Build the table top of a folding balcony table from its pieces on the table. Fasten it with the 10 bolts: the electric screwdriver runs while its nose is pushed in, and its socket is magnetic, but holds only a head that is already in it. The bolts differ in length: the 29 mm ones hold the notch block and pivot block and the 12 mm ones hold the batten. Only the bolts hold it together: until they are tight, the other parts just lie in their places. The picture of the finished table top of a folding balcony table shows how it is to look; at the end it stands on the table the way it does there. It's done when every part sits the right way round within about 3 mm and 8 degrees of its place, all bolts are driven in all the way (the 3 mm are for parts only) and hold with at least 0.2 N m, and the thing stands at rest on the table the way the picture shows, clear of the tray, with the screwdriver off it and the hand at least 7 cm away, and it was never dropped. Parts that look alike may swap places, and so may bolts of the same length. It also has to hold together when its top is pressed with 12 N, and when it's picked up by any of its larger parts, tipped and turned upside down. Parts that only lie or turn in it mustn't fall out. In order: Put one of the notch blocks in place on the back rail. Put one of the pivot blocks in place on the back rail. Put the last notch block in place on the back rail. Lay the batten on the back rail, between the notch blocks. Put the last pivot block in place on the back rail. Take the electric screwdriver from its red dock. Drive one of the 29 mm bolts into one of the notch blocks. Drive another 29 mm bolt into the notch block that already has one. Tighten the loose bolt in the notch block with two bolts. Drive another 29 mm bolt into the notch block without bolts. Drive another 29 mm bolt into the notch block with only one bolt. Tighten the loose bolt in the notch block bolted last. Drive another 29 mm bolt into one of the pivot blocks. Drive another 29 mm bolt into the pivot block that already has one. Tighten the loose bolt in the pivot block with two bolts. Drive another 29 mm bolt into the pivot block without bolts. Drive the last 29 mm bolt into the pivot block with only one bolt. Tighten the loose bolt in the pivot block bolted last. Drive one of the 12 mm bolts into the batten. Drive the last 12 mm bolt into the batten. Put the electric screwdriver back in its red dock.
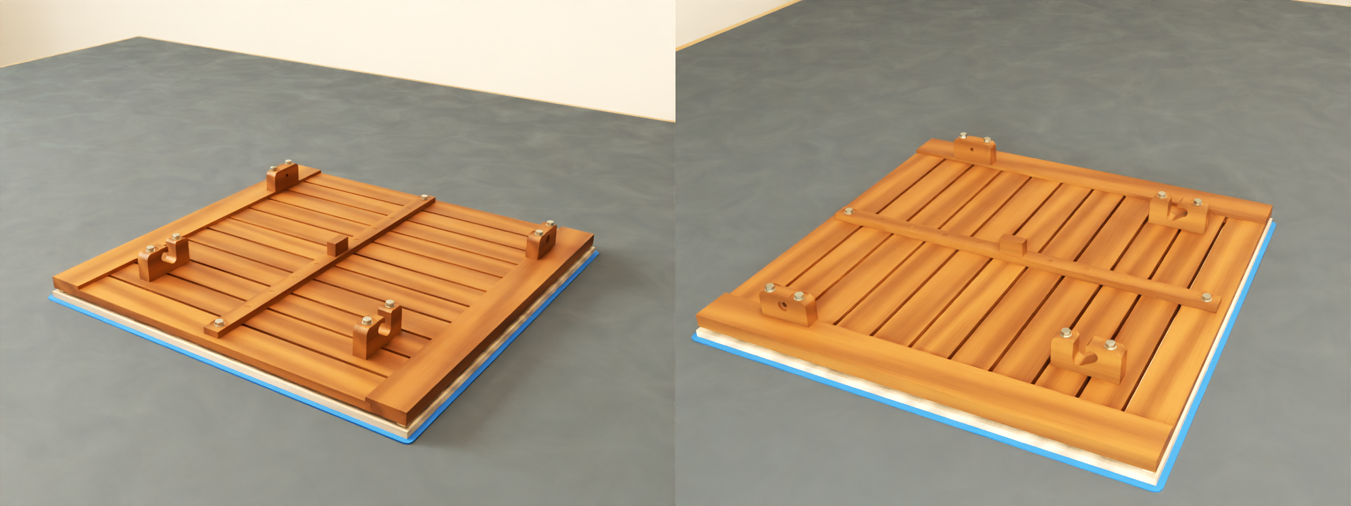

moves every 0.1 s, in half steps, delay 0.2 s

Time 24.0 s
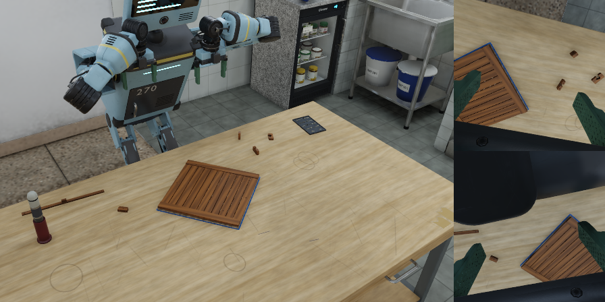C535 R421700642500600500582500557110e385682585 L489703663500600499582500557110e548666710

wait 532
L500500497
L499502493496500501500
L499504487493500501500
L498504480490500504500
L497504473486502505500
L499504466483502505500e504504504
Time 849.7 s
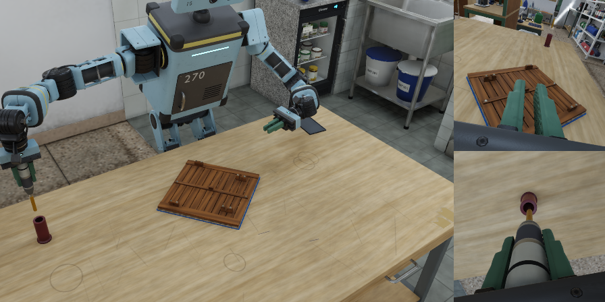C535 R352725522501600499418500443031e362678599 L544734619421516441440500580012e587735728

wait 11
R500502500
R500508503
R500518506
R498528507
R500538506499502499500
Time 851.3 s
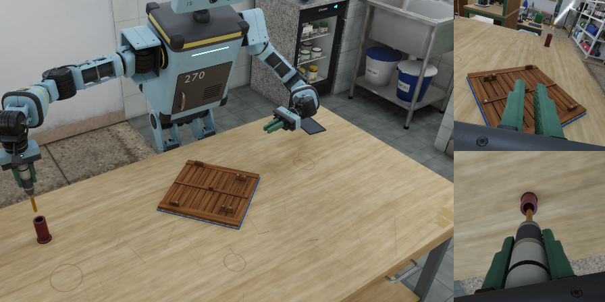C535 R352727522501600499418500443031e361678600 L544734619421516441440500580012e587735728

R501544504
R504546502
R501548499
R500548497
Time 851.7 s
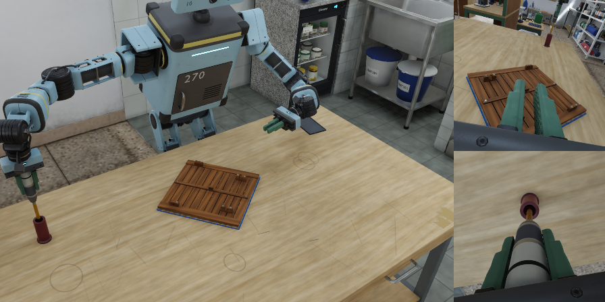C535 R352737523502600498418501443031e360679601 L544734619421516441440500580012e587735728

R500548500
R500546503
R500540503
R499530501
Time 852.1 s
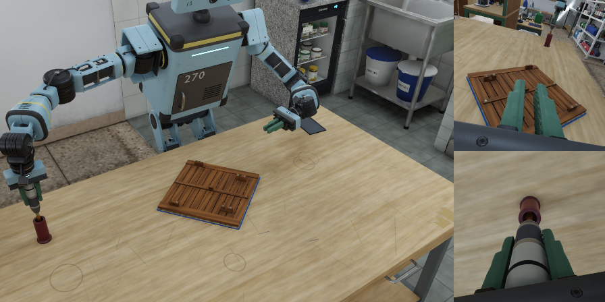C535 R352748523502600498418501443031e361682600 L544734619421516441440500580012e587735728

R499520501
R501510501
hold
hold
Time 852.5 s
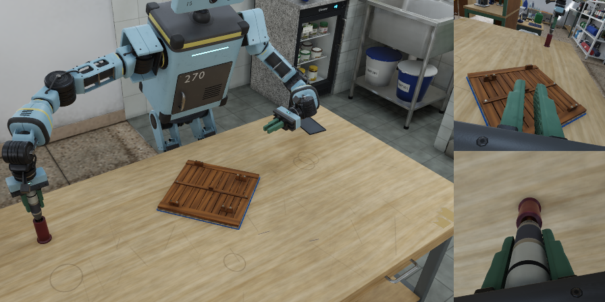C535 R352753523502600498417501444031e362683599 L544734619421516441440500580012e587735728

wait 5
R500500500
R500504500
R500506500
R500506500
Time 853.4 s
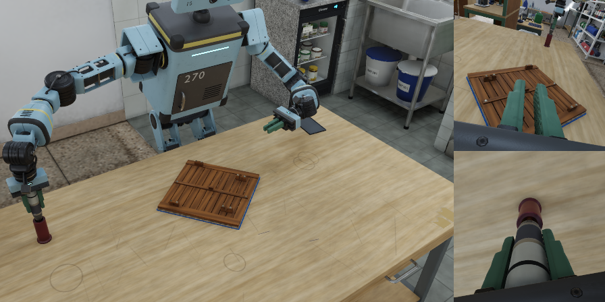C535 R352754523502600498418501443031e362683599 L544734619421516441440500580012e587735728

R500506500
R500506500
R500506500
R500506500
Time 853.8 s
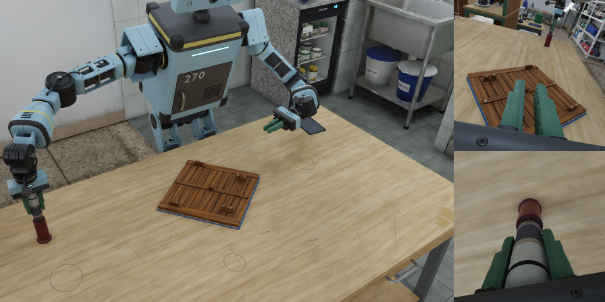C535 R352755523502600498418501443031e362684599 L544734619421516441440500580012e587735728

R500506500
R499506501
R501506501
R500508500
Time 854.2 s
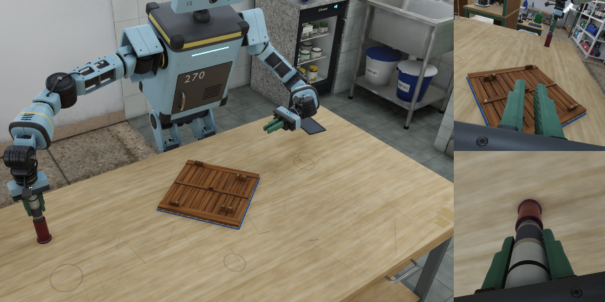C535 R352757523502600498418501443031e363685599 L544734619421516441440500580012e587735728

R500498500
hold
hold
hold
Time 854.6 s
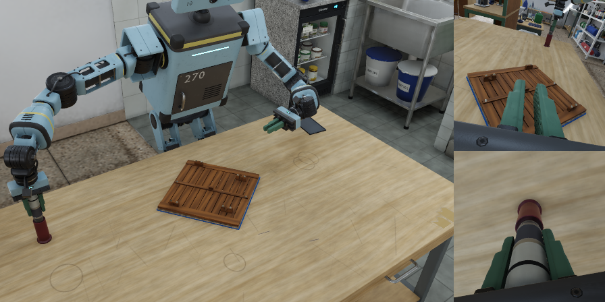C535 R352757523502600498418501443031e363684599 L544734619421516441440500580012e587735728

hold
hold
hold
hold
R500500500500500500525
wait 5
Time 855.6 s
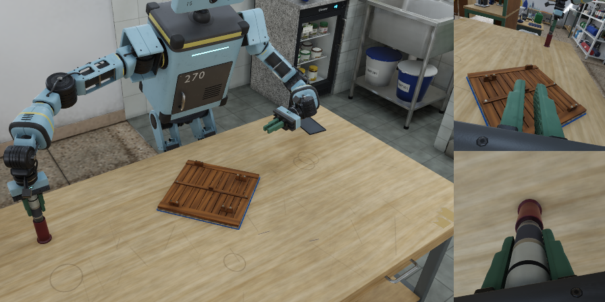C535 R352757523502600498418501443043e363685599 L544734619421516441440500580012e587735728

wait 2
R500498500
R500488500
R500474500
R500450500
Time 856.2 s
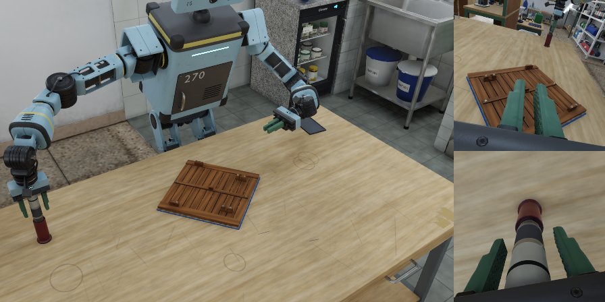C535 R352756523502600498418501443056e363684599 L544734619421516441440500580012e587735728

R500430497
R499416499
R499412501
R500416503
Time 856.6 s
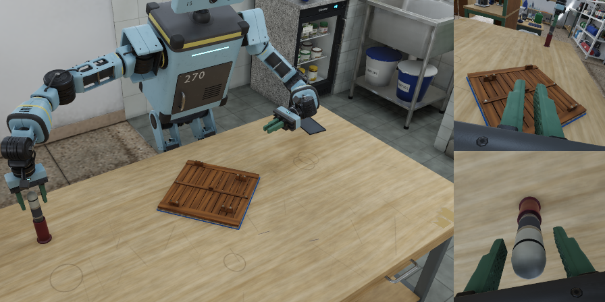C535 R352744523502600498418501443056e361681600 L544734619421516441440500580012e587735728

R501426501
R500446503
R501466501
R500484500
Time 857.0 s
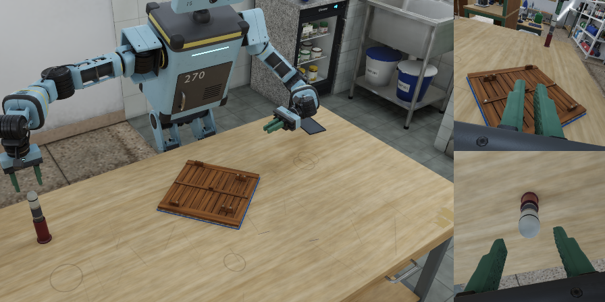C535 R352727523502600498418500443056e360678601 L544734619421516441440500580012e587735728

hold
hold
hold
hold
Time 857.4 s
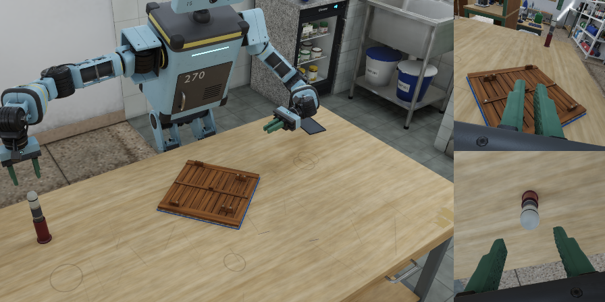C535 R352724523502600498418501443056e360678601 L544734619421516441440500580012e587735728

hold
hold
hold
hold
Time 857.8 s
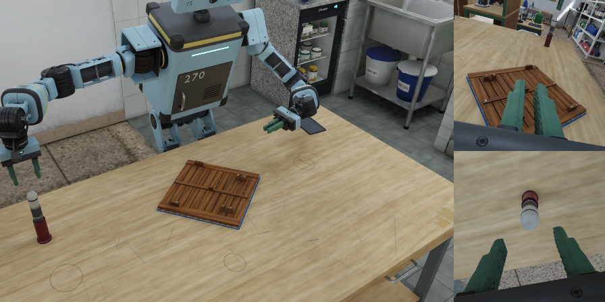C535 R352724523502600498418501443056e360678601 L544734619421516441440500580012e587735728

hold
hold
hold
hold
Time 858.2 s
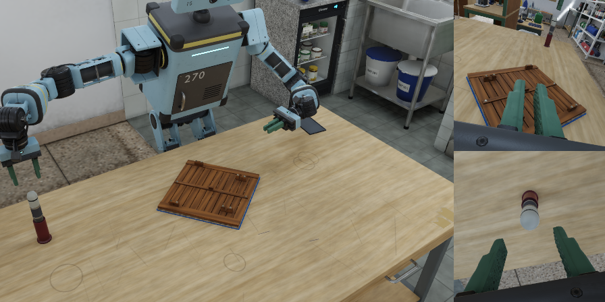C535 R352724523502600498418501443056e360678601 L544734619421516441440500580012e587735728

done
